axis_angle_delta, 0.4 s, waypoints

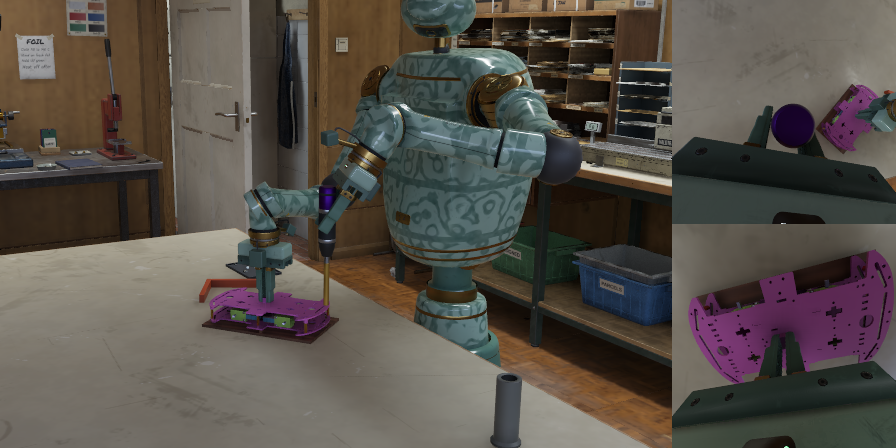R 495 -11 63, -2 0 -100, -64 77 1, 7. L 518 309 296, 52 -19 -83, -34 -94 1, 31. Base. Camera 1178 1574 626, -46 -86 -23, -88 47 1

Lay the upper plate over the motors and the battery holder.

right position: -0.3 -0.2 -0.1; gripper: 0.0
left position: 0.0 0.0 0.1; gripper: 2.2
base: 0.0 0.0 0.0
